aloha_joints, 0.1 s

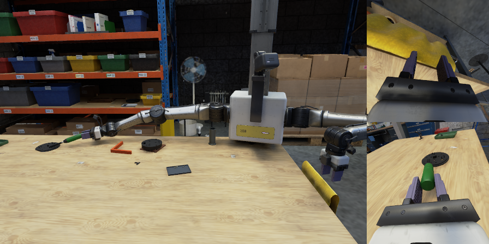R joints 80 85 -123 28 -85 -17 33, 316 -1035 65, 59 -80 -9, -81 -59 0, 30. L joints 109 73 -107 130 95 -88 -4, 380 330 54, 0 0 -100, 87 50 0, 46. Torso joints 102. Base. Camera 1399 49 583, -89 -33 -31, -34 94 -3
[1.907, 1.269, -1.863, 2.271, 1.665, -1.536, -0.063, 0.49, 1.390, 1.476, -2.153, 0.484, -1.488, -0.303, 0.572, 0.32, 0.102, 0.000, 0.000, 0.000]

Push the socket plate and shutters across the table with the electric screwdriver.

[1.907, 1.268, -1.863, 2.270, 1.665, -1.535, -0.063, 0.49, 1.374, 1.465, -2.177, 0.457, -1.558, -0.338, 0.677, 0.22, 0.102, 0.000, 0.000, 0.000]
